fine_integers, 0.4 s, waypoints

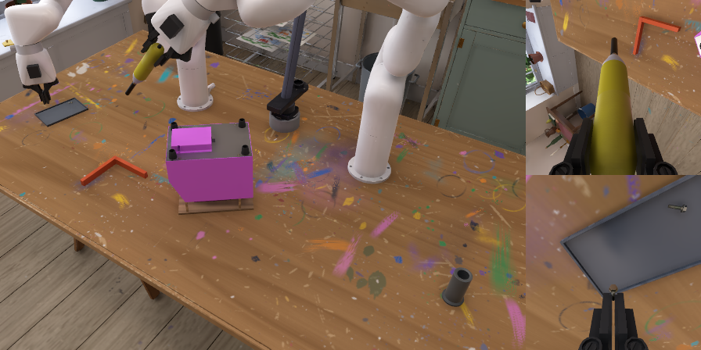R 400 -671 86, 9 11 -99, -77 64 0, 2. L 425 -99 416, 28 -61 -74, -6 76 -65, 33. Camera 1132 648 928, -63 -41 -66, -55 84 1
40031,-67093,8555,-12845,27223,965,186,42466,-9869,41624,-2301,27144,-9862,3333

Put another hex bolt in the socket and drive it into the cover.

40461,-62086,12193,-19887,21553,1624,0,42431,-9839,41784,-2408,27079,-9817,0
